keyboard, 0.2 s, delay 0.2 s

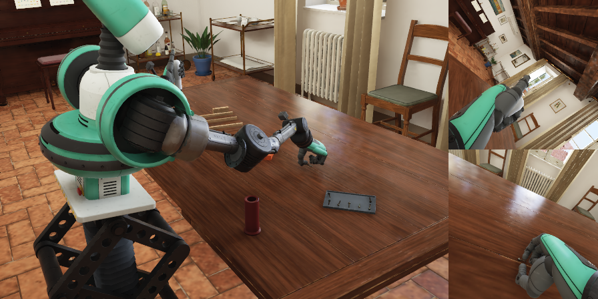R 265 699 1377, -12 97 21, 91 3 40, 2, tips 17 34 106, 18 59 108, 6 43 74, -10 40 66, -22 39 60. L -171 427 1845, 91 -25 34, 37 10 -92, 0, tips 68 -94 79, 21 -36 79, 5 -30 68, -11 -28 64, -27 -34 70. Base. Camera 706, -2 41 91, 100 4 0

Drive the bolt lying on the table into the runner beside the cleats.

-
